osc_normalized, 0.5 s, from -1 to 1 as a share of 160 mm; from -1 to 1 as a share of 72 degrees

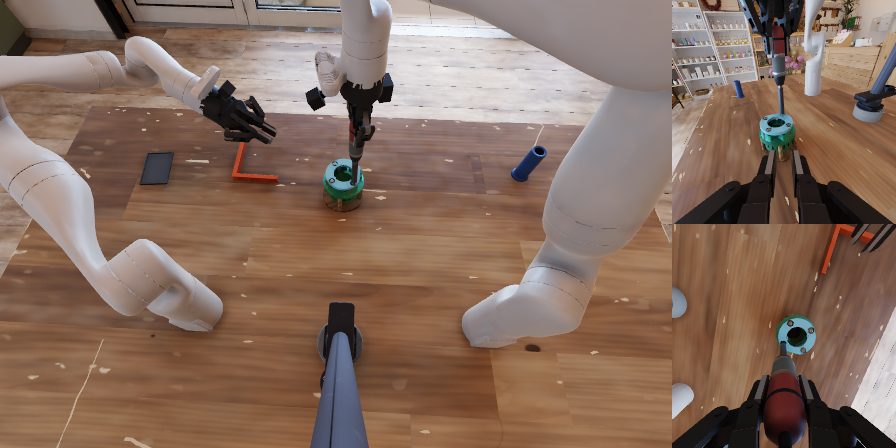R 377 -14 291, 1 1 -100, 97 26 1, 32. L 452 206 192, -32 -89 -34, -93 36 -6, 17. Camera -97 3 806, 45 2 -89, 5 -100 0

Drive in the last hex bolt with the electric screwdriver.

[-0.001, -0.001, -0.008, 0.000, 0.000, 0.000, 1.00, 0.000, 0.000, 0.000, 0.000, 0.000, 0.000, 0.61]
